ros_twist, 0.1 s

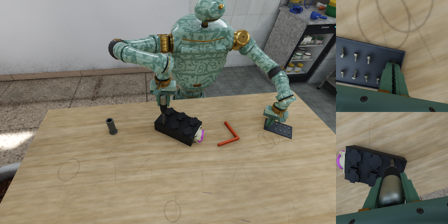R 515 -276 232, 1 0 -100, -17 -99 0, 34. L 536 346 15, 0 0 -100, -58 -82 0, 3. Base. Camera 1116 -328 797, -69 8 -72, 12 99 1

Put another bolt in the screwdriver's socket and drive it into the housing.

right_twist: {linear: {x: 0.008, y: -0.004, z: -0.011}, angular: {x: 0.00, y: 0.00, z: 0.00}}
right_gripper: {position: 0.024}
left_twist: {linear: {x: 0.000, y: 0.000, z: 0.000}, angular: {x: 0.00, y: 0.00, z: 0.00}}
left_gripper: {position: 0.004}
cmd_vel: {linear: {x: 0.000, y: 0.000}, angular: {z: 0.00}}
